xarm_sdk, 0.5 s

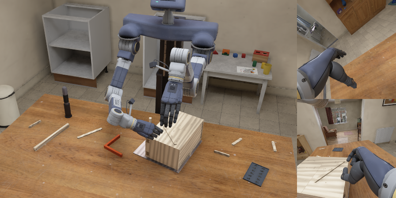R 455 70 230, -57 46 -67, 43 87 24, 12, tips 17 28 106, 17 66 108, 7 43 74, -10 40 66, -22 39 59. L 682 157 502, 0 0 -100, -100 0 0, 96, tips 15 12 123, 21 -106 124, 4 -106 125, -13 -107 122, -28 -104 102. Base. Camera 1698 364 1230, -81 -23 -53, -28 96 2
right.set_servo_cartesian([455.4, 70.3, 230.3, 160.7, -44.4, 167.7])
right.set_gripper_position(107)
right.move_thumb(17.0, 27.5, 106.2)
right.move_index(17.3, 65.8, 108.1)
right.move_middle(6.6, 43.5, 73.7)
right.move_ring(-10.3, 39.9, 66.0)
right.move_little(-21.6, 39.1, 59.3)
left.set_servo_cartesian([682.0, 157.1, 502.5, 180.0, -0.1, -90.0])
left.set_gripper_position(850)
left.move_thumb(15.0, 12.0, 123.1)
left.move_index(21.1, -105.7, 124.2)
left.move_middle(4.0, -106.2, 125.3)
left.move_ring(-12.6, -106.9, 121.5)
left.move_little(-28.2, -104.4, 102.2)
base.move(0.0, 0.0, 0.0)

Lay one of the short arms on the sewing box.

right.set_servo_cartesian([506.2, 14.1, 266.7, 151.6, -63.9, 149.6])
right.set_gripper_position(106)
right.move_thumb(17.0, 27.7, 106.9)
right.move_index(17.2, 65.7, 108.0)
right.move_middle(6.6, 44.0, 73.6)
right.move_ring(-10.3, 39.9, 66.1)
right.move_little(-21.5, 39.1, 59.4)
left.set_servo_cartesian([682.0, 157.0, 502.5, 180.0, 0.0, -90.0])
base.move(0.0, 0.1, 0.0)
